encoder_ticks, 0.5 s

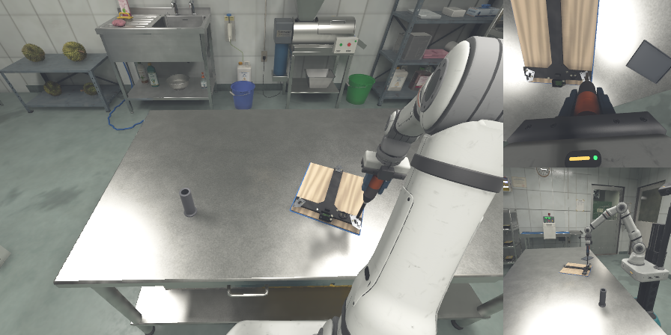R joints 26 24 108 0 49 -10, 507 -216 176, 0 1 -100, -27 -96 0, 36. Torso joints 455. Base. Head 0 43. Camera 6 151 731, 73 1 -69, 1 -100 0
2343,2318,3275,2048,2602,1929,36,455,0,0,2048,2053,2541

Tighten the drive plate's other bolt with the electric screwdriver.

2341,2303,3270,2045,2620,1933,0,455,0,0,2048,2054,2541
